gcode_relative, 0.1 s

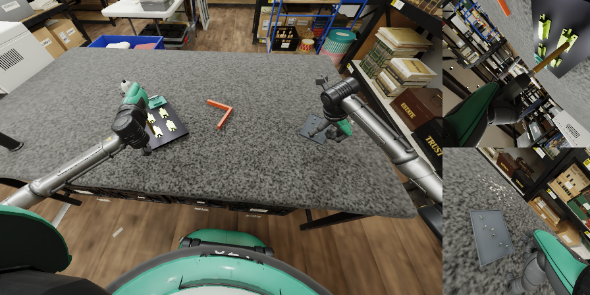R 525 -318 46, -3 17 -98, 17 -97 -17, 39, tips 15 10 116, 15 84 116, 6 44 74, -10 40 66, -21 39 60. L 508 374 197, 41 91 -6, -90 41 13, 0, tips 34 -64 103, 20 -39 66, 5 -38 66, -9 -34 62, -22 -32 59. Base. Camera 137 8 508, 55 7 -83, 10 -99 -1

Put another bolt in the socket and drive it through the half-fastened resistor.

T1 G91 G1 X0.0 Y0.0 Z0.0 A0.0 B0.0 C0.0 S39.3
T2 G91 G1 X1.2 Y0.7 Z-1.1
